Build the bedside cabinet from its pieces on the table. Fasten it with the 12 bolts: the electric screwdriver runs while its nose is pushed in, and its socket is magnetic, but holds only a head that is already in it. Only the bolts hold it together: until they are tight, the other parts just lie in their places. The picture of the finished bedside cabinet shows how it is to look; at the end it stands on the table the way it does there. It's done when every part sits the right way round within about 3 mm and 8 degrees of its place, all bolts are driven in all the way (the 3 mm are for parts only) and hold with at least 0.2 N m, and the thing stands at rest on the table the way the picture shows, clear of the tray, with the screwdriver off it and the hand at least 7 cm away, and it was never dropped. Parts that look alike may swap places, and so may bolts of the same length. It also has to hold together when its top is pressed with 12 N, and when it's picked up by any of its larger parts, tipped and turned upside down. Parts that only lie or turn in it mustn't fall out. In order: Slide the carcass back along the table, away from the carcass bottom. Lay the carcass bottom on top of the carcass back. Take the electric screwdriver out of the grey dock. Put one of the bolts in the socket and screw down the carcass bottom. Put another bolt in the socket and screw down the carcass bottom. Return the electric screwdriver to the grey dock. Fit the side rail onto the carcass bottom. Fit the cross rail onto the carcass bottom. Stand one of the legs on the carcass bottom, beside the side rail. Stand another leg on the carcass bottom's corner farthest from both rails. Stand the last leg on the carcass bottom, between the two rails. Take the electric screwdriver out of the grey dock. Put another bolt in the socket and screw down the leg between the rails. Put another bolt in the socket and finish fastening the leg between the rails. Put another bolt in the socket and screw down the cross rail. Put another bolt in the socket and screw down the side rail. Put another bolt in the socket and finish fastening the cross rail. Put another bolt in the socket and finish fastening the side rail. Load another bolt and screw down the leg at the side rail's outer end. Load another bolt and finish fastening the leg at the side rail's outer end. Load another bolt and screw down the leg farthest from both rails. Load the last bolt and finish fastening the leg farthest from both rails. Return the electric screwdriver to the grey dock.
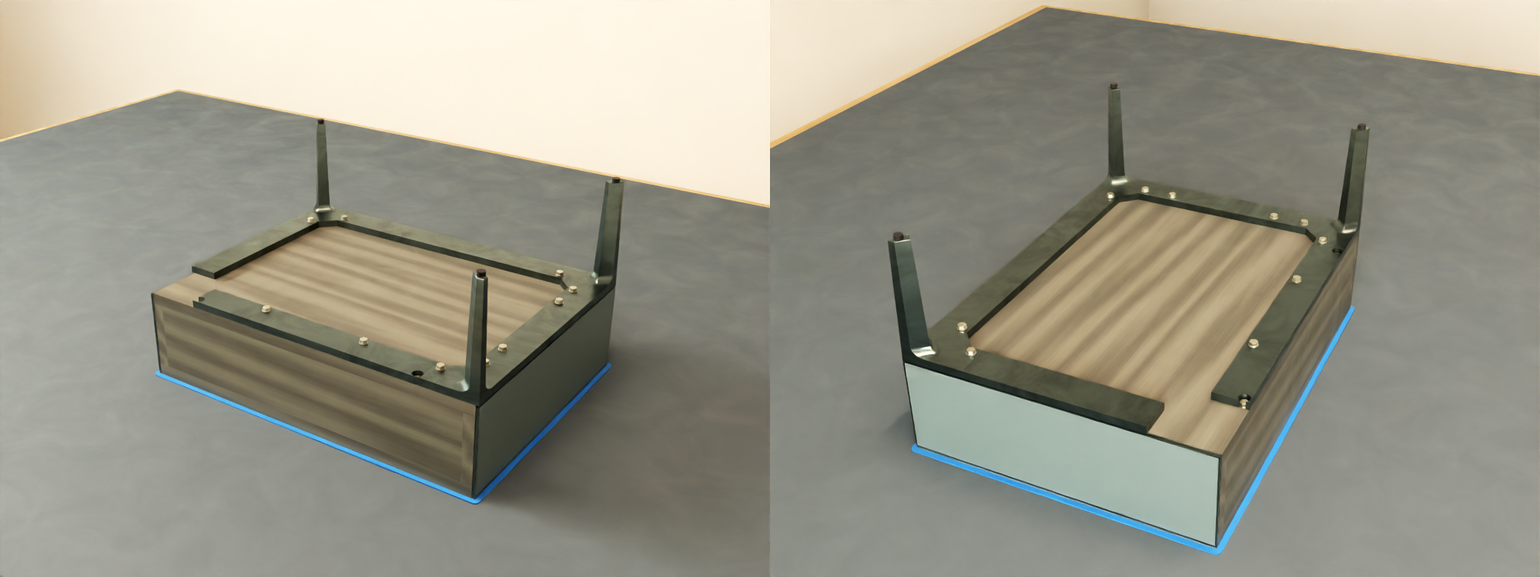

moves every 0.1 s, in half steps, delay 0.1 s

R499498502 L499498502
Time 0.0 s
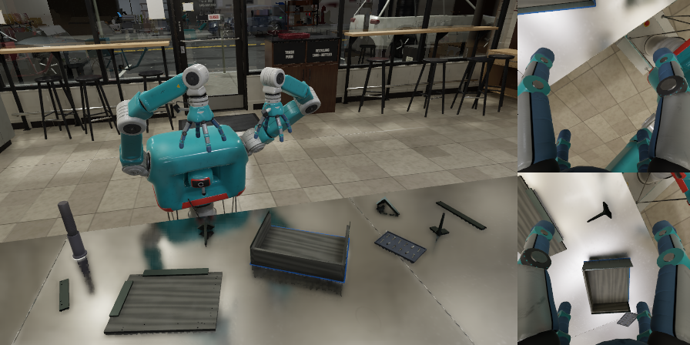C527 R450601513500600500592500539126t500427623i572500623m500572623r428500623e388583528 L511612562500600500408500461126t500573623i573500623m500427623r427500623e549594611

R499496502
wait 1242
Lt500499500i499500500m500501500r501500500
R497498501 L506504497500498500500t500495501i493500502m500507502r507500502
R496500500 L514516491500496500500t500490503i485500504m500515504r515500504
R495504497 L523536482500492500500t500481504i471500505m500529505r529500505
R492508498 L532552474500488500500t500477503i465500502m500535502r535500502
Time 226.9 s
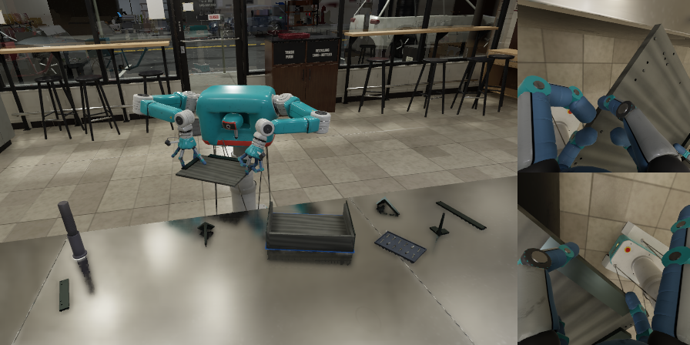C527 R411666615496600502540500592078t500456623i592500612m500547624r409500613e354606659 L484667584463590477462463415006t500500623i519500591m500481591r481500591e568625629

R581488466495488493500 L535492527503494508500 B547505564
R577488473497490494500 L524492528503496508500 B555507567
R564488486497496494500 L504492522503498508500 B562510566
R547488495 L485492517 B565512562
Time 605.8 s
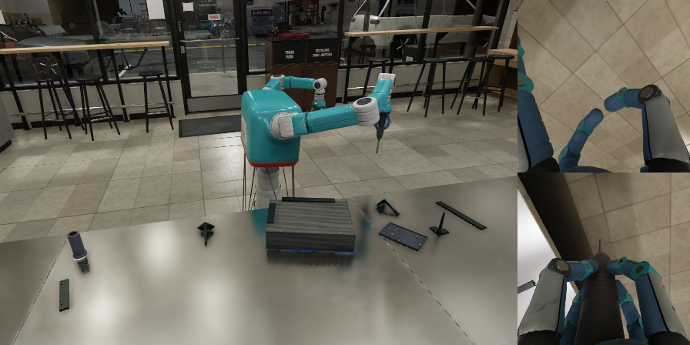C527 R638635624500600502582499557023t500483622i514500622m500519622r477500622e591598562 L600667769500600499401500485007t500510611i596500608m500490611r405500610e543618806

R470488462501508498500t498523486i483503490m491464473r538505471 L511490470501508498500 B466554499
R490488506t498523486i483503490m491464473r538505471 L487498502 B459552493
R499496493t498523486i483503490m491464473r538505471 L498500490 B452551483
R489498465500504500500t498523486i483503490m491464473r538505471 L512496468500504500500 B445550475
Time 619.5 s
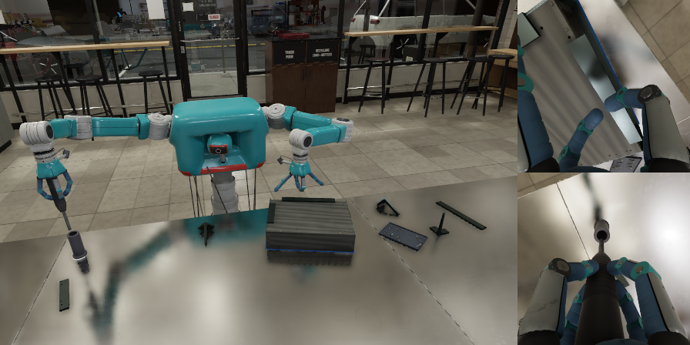C527 R331635490502600500562499422023t500483622i514500622m500519622r477500622e323600559 L536666543500600500479500598007t500510611i596500608m500490611r405500610e585623595

Rt498521487i484505491m491464472r538506470
Rt498521487i484505491m491464473r538506470
Rt498521487i484505491m491464473r538506470
Rt498521487i484505491m491464472r538506470
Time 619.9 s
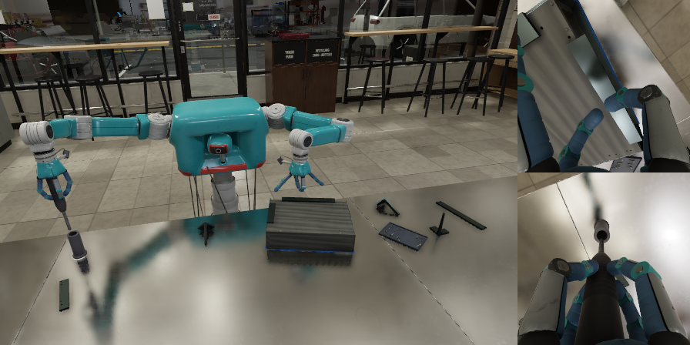C527 R331635490502600500562499422023t500483622i514500622m500519622r477500622e323600559 L536666543500600500479500598007t500510611i596500608m500490611r405500610e585623595

Rt498521487i484505491m491464472r538506470
Rt498521487i484505491m491464472r538506470
Rt498521488i484505491m491464473r538506470
Rt498521488i484505491m491464473r538506470
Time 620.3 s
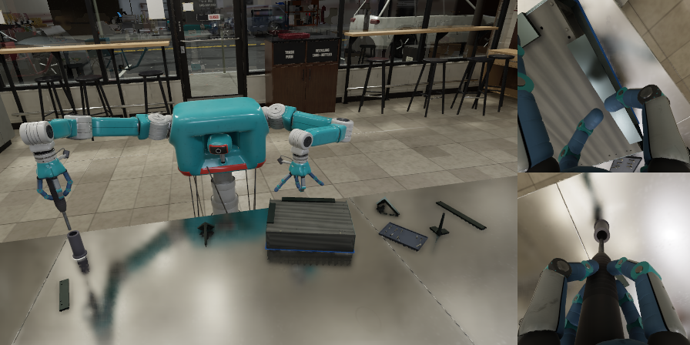C527 R331635490502600500562499422023t500483622i514500622m500519622r477500622e323600559 L536666543500600500479500598007t500510611i596500608m500490611r405500610e585623595

Rt498521487i484505491m491464472r538506470
Rt498521487i484505491m491464472r538506470
Rt498521487i484505491m491464472r538506470
Rt498521487i484505491m491464472r538506470
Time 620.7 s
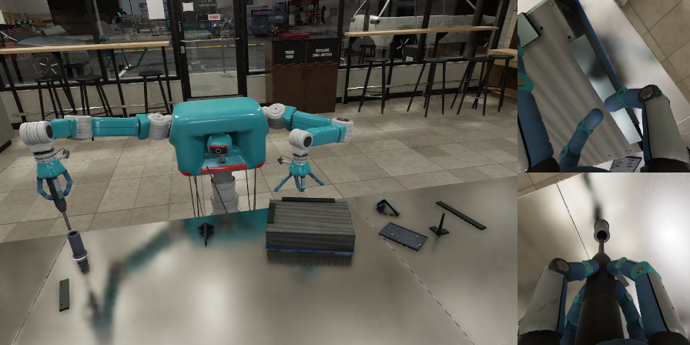C527 R331635490502600500562499422023t500483622i514500622m500519622r477500622e323600559 L536666543500600500479500598007t500510611i596500608m500490611r405500610e585623595

Rt498521487i484505491m491464472r538506470
Rt498521487i484505491m491464472r538506470
Rt498521487i484505491m491464472r538506470
Rt498521487i484505491m491464472r538506470
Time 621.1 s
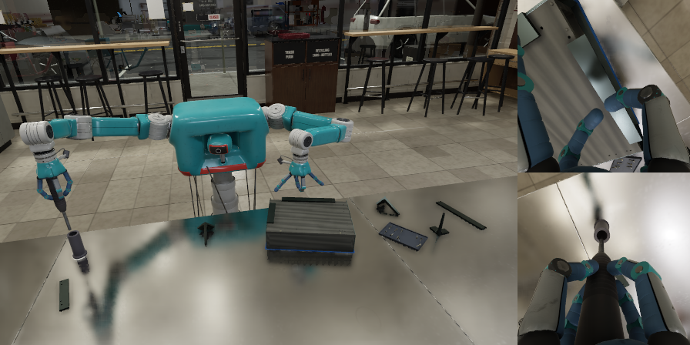C527 R331635490502600500562499422023t500483622i514500622m500519622r477500622e323600559 L536666543500600500479500598007t500510611i596500608m500490611r405500610e585623595

Rt498521487i484505491m491464472r538506470
R501496503t498521487i484505491m491464472r538506470
R503504504t498521487i484505491m491464472r538506470
R503514506t498521487i484505491m491464472r538506470
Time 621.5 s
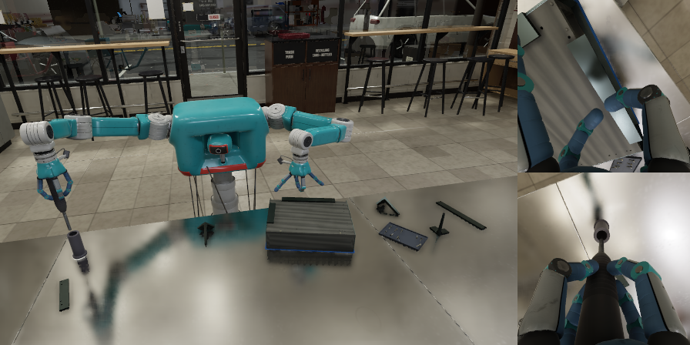C527 R332636490502600500562499422023t500483622i514500622m500519622r477500622e323600559 L536666543500600500479500598007t500510611i596500608m500490611r405500610e585623595

R504524509t498521487i484505491m491464472r538506470
R503534511t498521487i484505491m491464472r538506470
R502542510t498521487i484505491m491464472r538506470
R499548506t498521487i484505491m491464473r538506470
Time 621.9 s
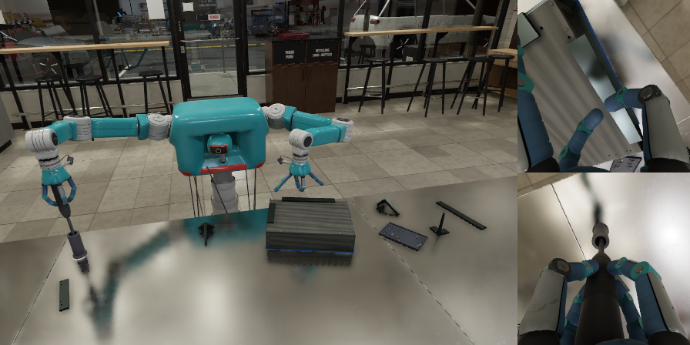C527 R332643491502600500562499422023t500483622i514500622m500519622r477500622e321602561 L536666543500600500479500598007t500510611i596500608m500490611r405500610e585623595

R498550504t498521487i484505491m491464473r538506470
R499548502t498521487i484505491m491464472r538506470
R499540502t498521487i484505491m491464472r538506470e500506500
R502532501t498521487i484505491m491464472r538506470
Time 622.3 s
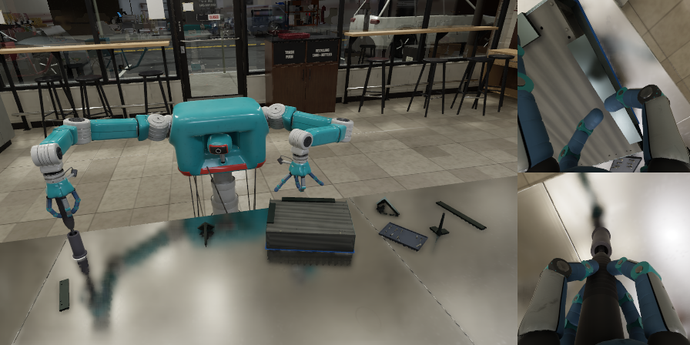C527 R332656491502600500562499422023t500483622i514500622m500519622r477500622e319605563 L536666543500600500479500598007t500510611i596500608m500490611r405500610e585623594

R502516501t498521488i484505492m491464473r538506470
R499506502t498521488i484505492m491464473r538506470
R499500502t498521487i484505491m491464472r538506470
Rt498521487i484505491m491464472r538506470
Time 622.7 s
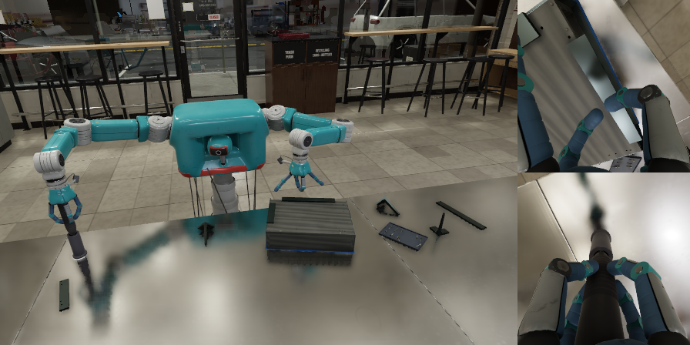C527 R332660491502600500562499422023t500483622i514500623m500519622r477500622e319606562 L536666543500600500479500598007t500510611i596500608m500490611r405500610e585624594

Rt498521487i484505491m491464472r538506470
Rt498521488i484505491m491464473r538506470
Rt498521488i484505491m491464473r538506470
Rt498521487i484505491m491464472r538506470
Rt498521487i484505491m491464472r538506470
Rt498521487i484505491m491464472r538506470
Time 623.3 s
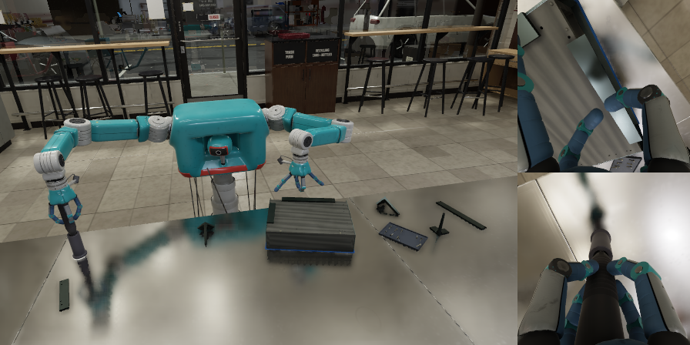C527 R332660491502600500562499422023t500483622i514500623m500519622r477500622e319606562 L536666543500600500479500598007t500510611i596500608m500490611r405500610e585624594

R501496503t498521488i484506491m491464473r538506470
R499498502t498521488i484506491m491464473r538506470
R500500500t498521487i484506491m491464472r538506470
R502502501t498521487i484506491m491464472r538507470
R501502503t498521487i484506491m491464472r538507470
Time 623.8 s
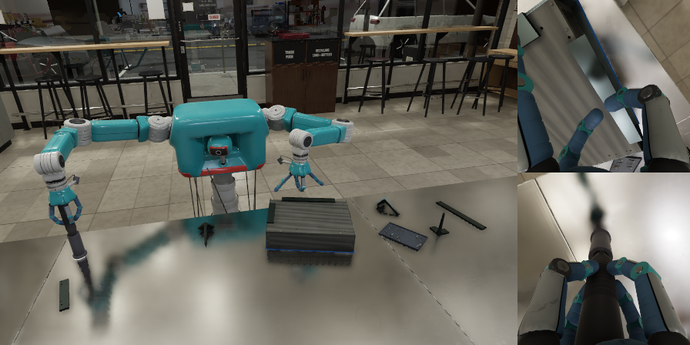C527 R332661491502600500562499422023t500483622i514500623m500519622r477500622e319606562 L536666543500600500479500598007t500510611i596500608m500490611r405500610e585624594

R501500503t498521487i484506491m491464472r538507470
R502500501t498521487i484506491m491464472r538507470
R502500501t498521487i484506491m491464472r538507470
R502502501t498521487i484506491m491464472r538507470
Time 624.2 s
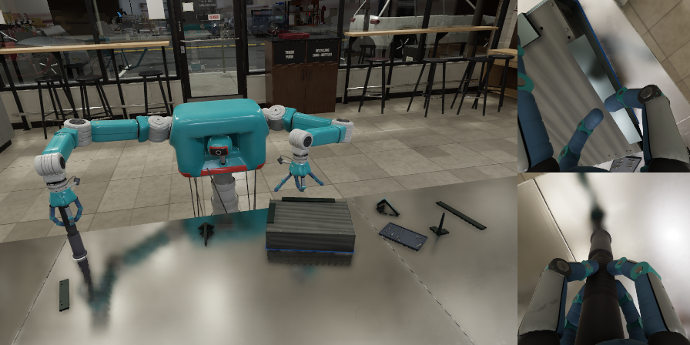C527 R332662491502600500562499421023t500483622i514500623m500519622r477500622e319607562 L536666543500600500479500598007t500510611i596500608m500490611r405500610e585624594

R504502502t498521487i484506491m491464472r538507470
R500496500500500500500t498521487i484506491m491464473r538507470
R502496501t498521487i485506491m491464472r538507470
R502496501t498521487i484506491m491464473r538507470
Rt498521487i485506491m491464472r538507470
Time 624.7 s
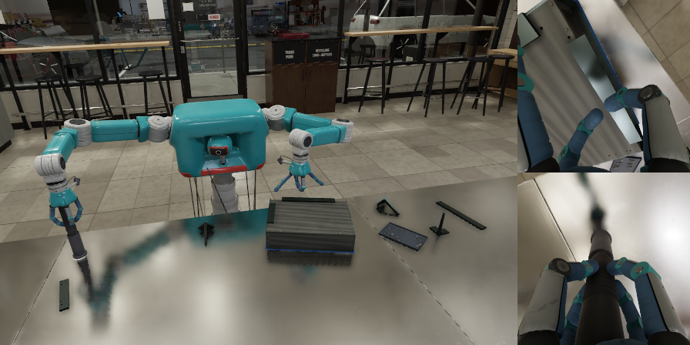C527 R332662491502600500562499421023t500483622i514500623m500519622r477500622e319607562 L536666543500600500479500598007t500510611i596500608m500490611r405500610e585624594

Rt498521487i485506491m491464473r538507470
Rt498521487i485506491m491464473r538507470
Rt498521488i485506492m491464473r538507470
Rt498521488i485506492m491464473r538507470
Rt498521488i485506492m491464473r538507470
Rt498521488i485506492m491464473r538507470
R502498501t499513493i490503495m496474485r526502485
Rt500502499i498501499m499495498r505501498
Rt500499500i501500500m500501500r499500500
R502498501t500498500i503500500m500502500r498500500
Rt500497500i504500500m500503500r498500500
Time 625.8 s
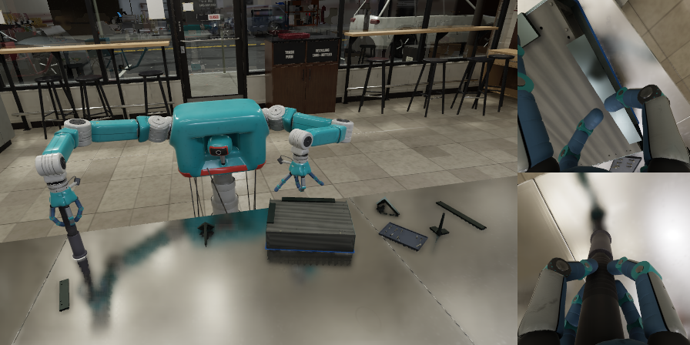C527 R332662491502600500562499421026t500481623i515500623m500520623r475500622e319607562 L536666543500600500479500598007t500510611i596500608m500490611r405500610e585624594

Rt500494500i509500500m500506500r495500500
Rt500483500i519500500m500515500r485500500
Rt500479500i523500500m500519500r480500500
Rt500484500r486500500
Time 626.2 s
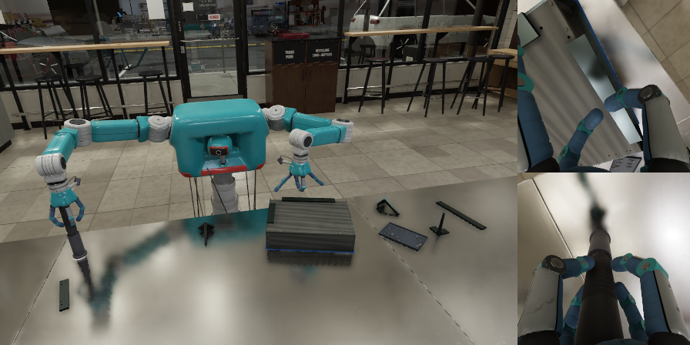C527 R333662491502600500562499421039t500474623i523500623m500526623r469500623e319607562 L536666543500600500479500598007t500510611i596500608m500490611r405500610e585624594

Rt500493500i511500500m500509500r495500500
Rr501500500
hold
hold
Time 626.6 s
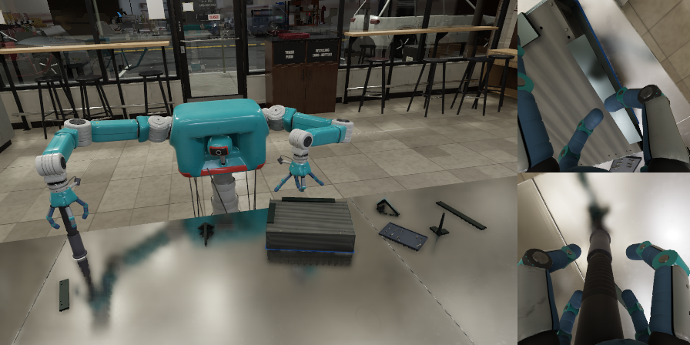C527 R333662491502600500562499421069t500459623i541500623m500541623r457500623e319607562 L536666543500600500479500598007t500510611i596500608m500490611r405500610e585624594

hold
hold
hold
hold
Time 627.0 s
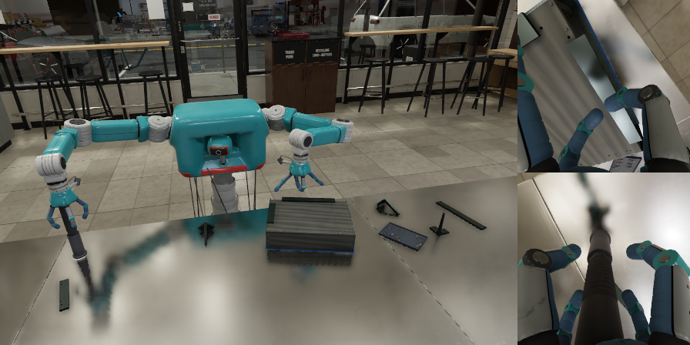C527 R333662491502600500562499421069t500459623i541500623m500541623r458500623e319607562 L536666543500600500479500598007t500510611i596500608m500490611r405500610e585624594

hold
hold
hold
hold
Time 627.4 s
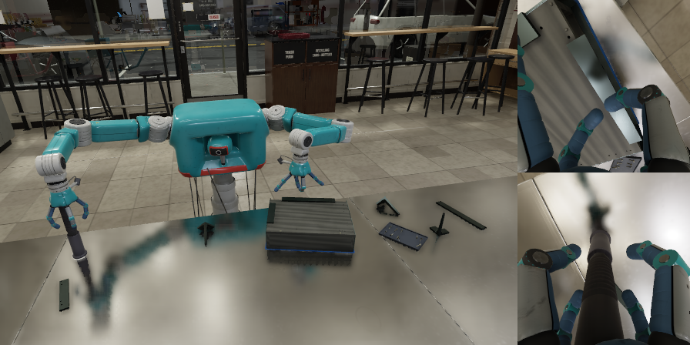C527 R333662491502600500562499421069t500459623i541500623m500541623r458500623e319607562 L536666543500600500479500598007t500510611i596500608m500490611r405500610e585624594

hold
hold
hold
Rt500499500i501500500
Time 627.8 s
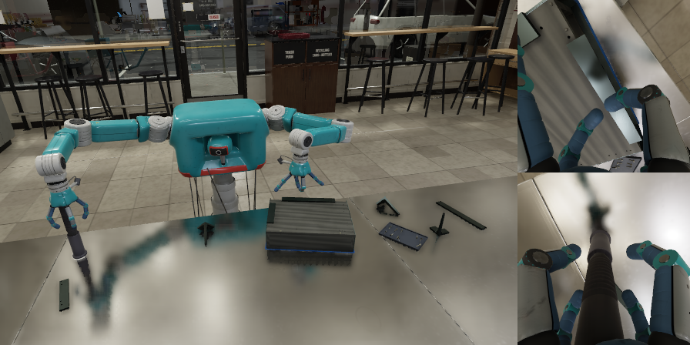C527 R333662491502600500562499421069t500459623i541500623m500541623r458500623e319607562 L536666543500600500479500598007t500510611i596500608m500490611r405500610e585624594

R499492502
R499482502m500501500r499500500
R499464502t500498500i502500500m500502500
R500446500t500499500i501500500
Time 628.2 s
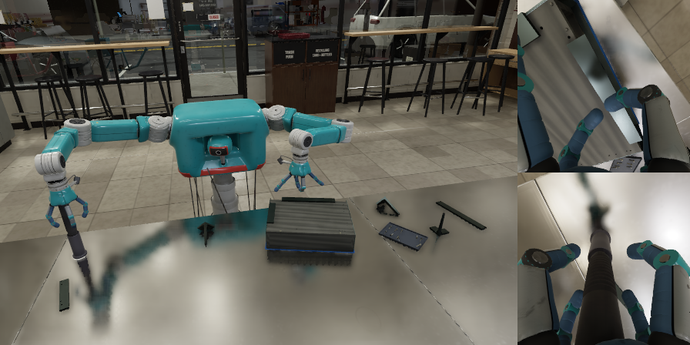C527 R332659491502600500562499421071t500458623i542500623m500542623r458500623e320606562 L536666543500600500479500598007t500510611i596500608m500490611r405500610e585624594

R499432502t500497500i503500500m500503500r497500500
R498426504t500499500i501500500m500501500r499500500
R498426504t500497500i503500500m500503500r497500500
R502430501t500499500i501500500m500501500r499500500
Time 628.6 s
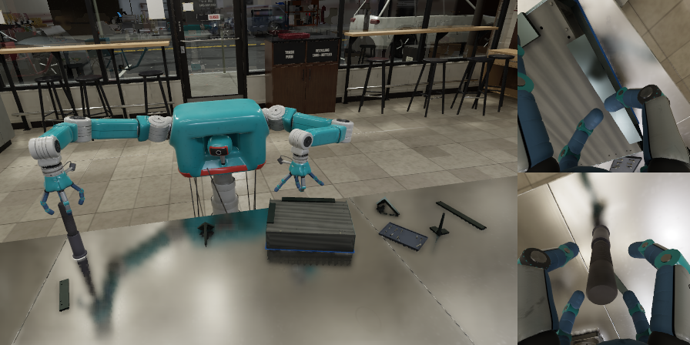C527 R332646491502600500562499421074t500456623i544500623m500544623r456500623e320603562 L536666543500600500479500598007t500510611i596500608m500490611r405500610e585624594

R502446501t500498500i503500500m500503500r497500500
R499464502
R499478502
hold
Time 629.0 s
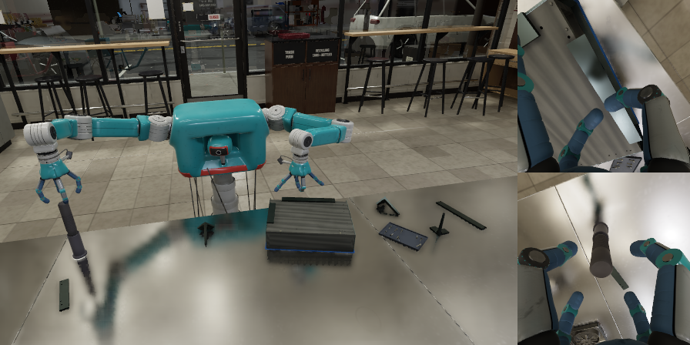C527 R332636491502600500562499421079t500454623i546500623m500546623r454500623e322600560 L536666543500600500479500598007t500510611i596500608m500490611r405500610e585624594

hold
hold
hold
hold
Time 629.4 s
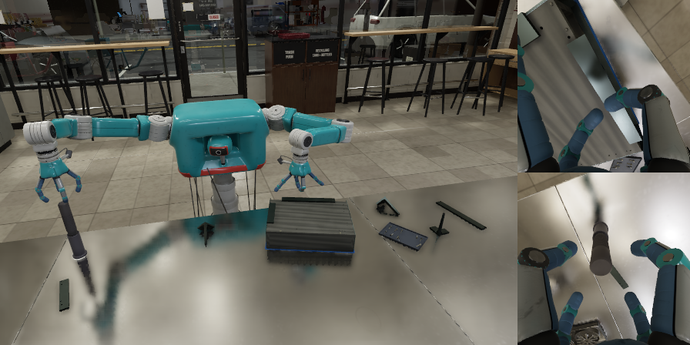C527 R332635491502600500562499421079t500454623i546500623m500546623r453500623e322600560 L536666543500600500479500598007t500510611i596500608m500490611r405500610e585624594

hold
hold
hold
hold
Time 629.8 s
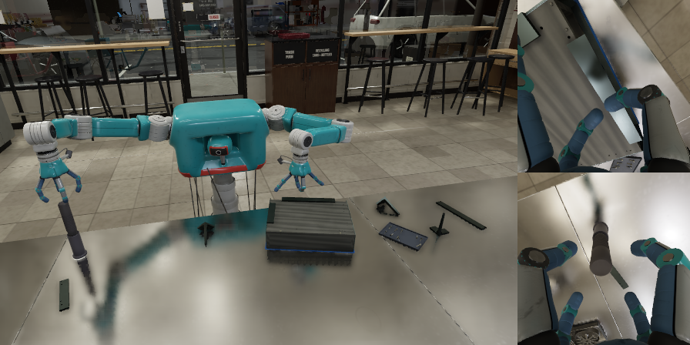C527 R332635491502600500562499421079t500454623i546500623m500546623r453500623e322600560 L536666543500600500479500598007t500510611i596500608m500490611r405500610e585624594

hold
hold
hold
hold
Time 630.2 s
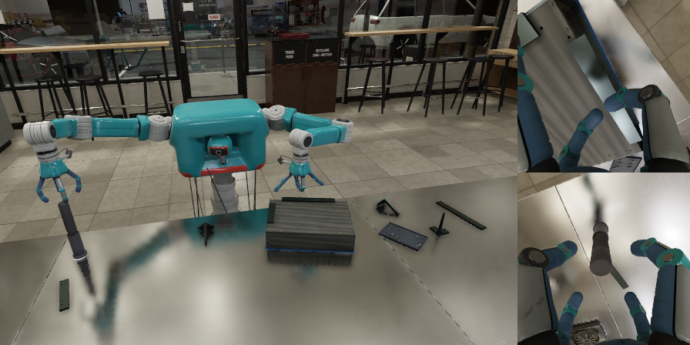C527 R332635491502600500562499421079t500454623i546500623m500546623r453500623e322600560 L536666543500600500479500598007t500510611i596500608m500490611r405500610e585624594

hold
hold
hold
hold
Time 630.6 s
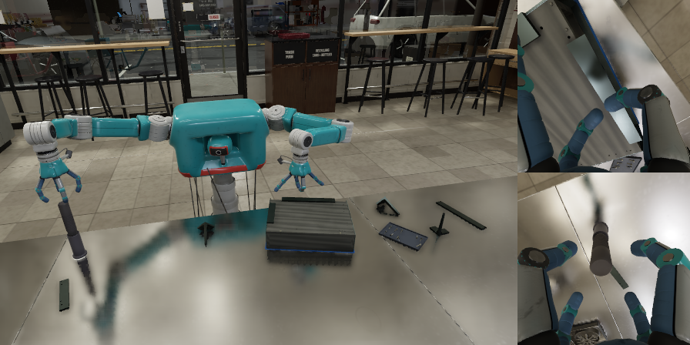C527 R332635491502600500562499421079t500454623i546500623m500546623r453500623e322600560 L536666543500600500479500598007t500510611i596500608m500490611r405500610e585624594

hold
hold
hold
hold
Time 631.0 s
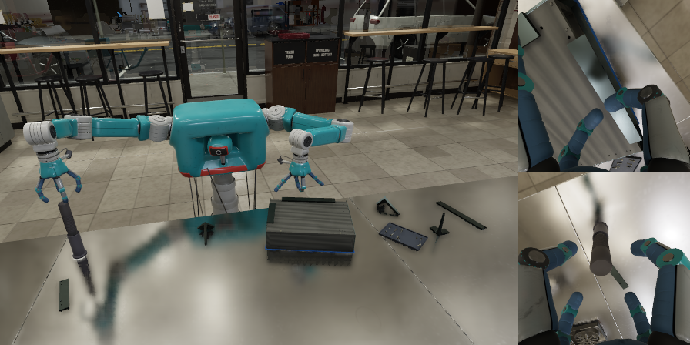C527 R332635491502600500562499421079t500454623i546500623m500546623r453500623e322600560 L536666543500600500479500598007t500510611i596500608m500490611r405500610e585624594

hold
hold
hold
hold
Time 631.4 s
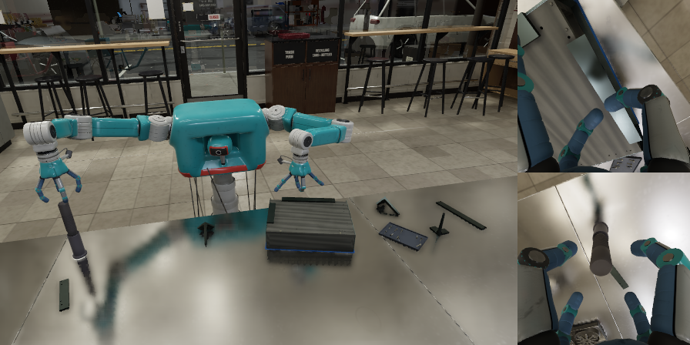C527 R332635491502600500562499421079t500454623i546500623m500546623r453500623e322600560 L536666543500600500479500598007t500510611i596500608m500490611r405500610e585624594

hold
hold
hold
hold
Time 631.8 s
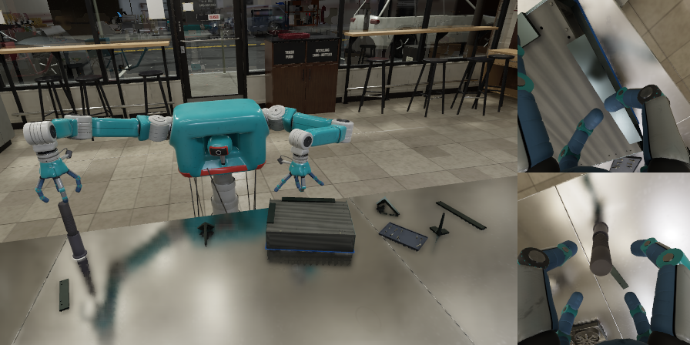C527 R332635491502600500562499421079t500454623i546500623m500546623r453500623e322600560 L536666543500600500479500598007t500510611i596500608m500490611r405500610e585624594

hold
hold
hold
hold
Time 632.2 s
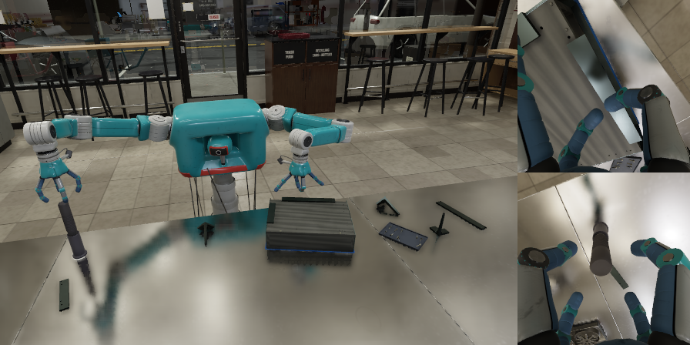C527 R332635491502600500562499421079t500454623i546500623m500546623r453500623e322600560 L536666543500600500479500598007t500510611i596500608m500490611r405500610e585624594

hold
hold
hold
hold
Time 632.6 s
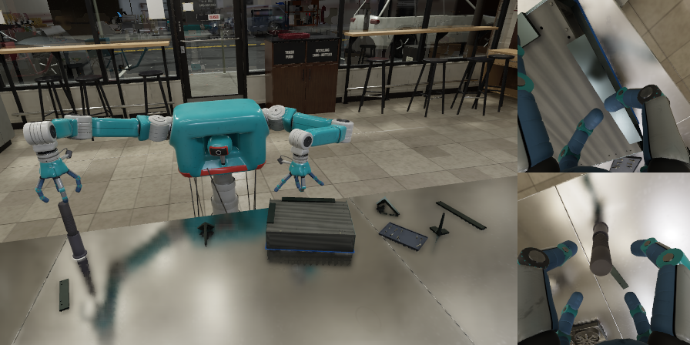C527 R332635491502600500562499421079t500454623i546500623m500546623r453500623e322600560 L536666543500600500479500598007t500510611i596500608m500490611r405500610e585624594

hold
hold
hold
hold
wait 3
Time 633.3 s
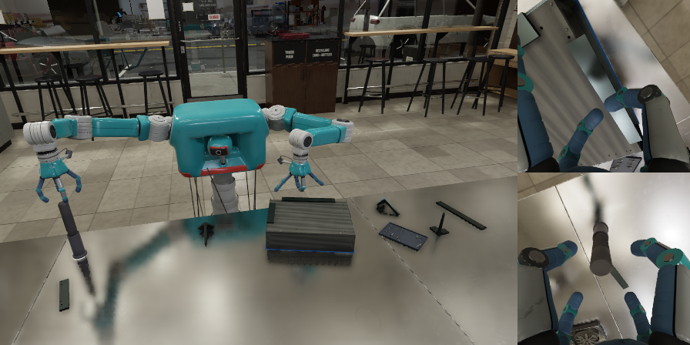C527 R332635491502600500562499421079t500454623i546500623m500546623r453500623e322600560 L536666543500600500479500598007t500510611i596500608m500490611r405500610e585624594

hold
hold
hold
hold
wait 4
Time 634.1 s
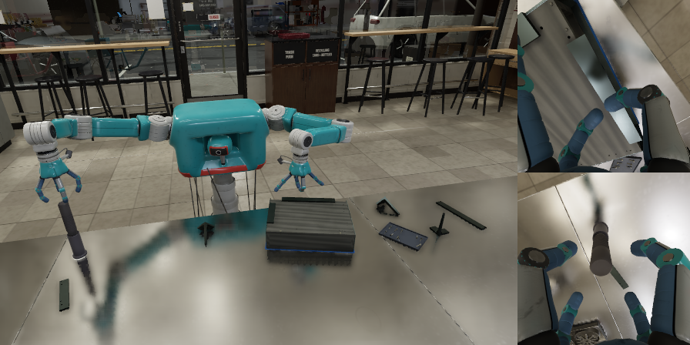C527 R332635491502600500562499421079t500454623i546500623m500546623r453500623e322600560 L536666543500600500479500598007t500510611i596500608m500490611r405500610e585624594

hold
hold
hold
hold
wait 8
